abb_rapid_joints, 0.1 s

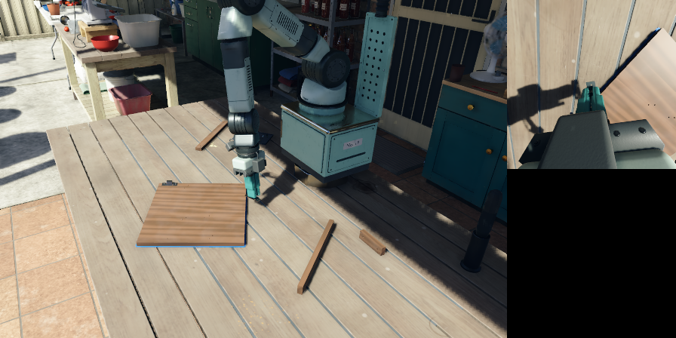R joints 4 48 16 132 -35 3 -67, 316 69 62, -5 16 -99, 94 34 1, 7. Camera 830 963 729, -43 -75 -49, -87 50 0
MoveAbsJ [3.5,47.8,15.8,132.5,-35.4,3.3,-66.9], vmax, fine, tool0;
g_MoveTo 6.6;

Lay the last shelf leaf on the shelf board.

MoveAbsJ [15.8,48.6,21.4,131.5,-45.6,10.8,-80.3], vmax, fine, tool0;
g_MoveTo 0.0;
